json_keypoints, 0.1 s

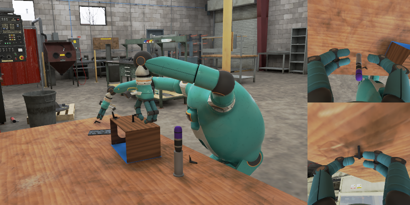R 670 -607 794, 46 -5 -89, 12 99 0, 17, tips 0 -18 129, 12 16 131, -12 17 131. L 490 420 1031, 0 -1 -100, 34 -94 0, 37, tips 0 28 130, 12 -27 131, -12 -27 131. Base. Camera 658 1444 1319, -19 -96 -20, -98 20 -3
{"right": {"points": [614.9, -600.8, 901.1, 667.4, -625.5, 794.4, 671.8, -588.3, 794.5], "thumb": [0.0, -17.9, 129.4], "index": [11.5, 16.4, 130.8], "middle": [-11.5, 16.9, 131.1]}, "left": {"points": [490.4, 420.2, 1151.1, 500.1, 392.6, 1031.2, 480.5, 446.6, 1031.0], "thumb": [0.0, 27.9, 129.8], "index": [11.5, -26.8, 130.8], "middle": [-11.5, -26.5, 130.9]}, "base": [0.0, 0.0, 0.000]}

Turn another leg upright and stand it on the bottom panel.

{"right": {"points": [617.4, -600.6, 895.6, 670.0, -625.2, 788.9, 674.2, -587.8, 789.0], "thumb": [0.0, -17.8, 130.2], "index": [11.5, 16.5, 130.7], "middle": [-11.5, 16.6, 131.0]}, "left": {"points": [490.4, 420.3, 1151.1, 500.1, 392.6, 1031.3, 480.5, 446.6, 1031.0], "thumb": [0.0, 28.3, 130.1], "index": [11.5, -27.1, 130.9], "middle": [-11.5, -26.6, 131.0]}}
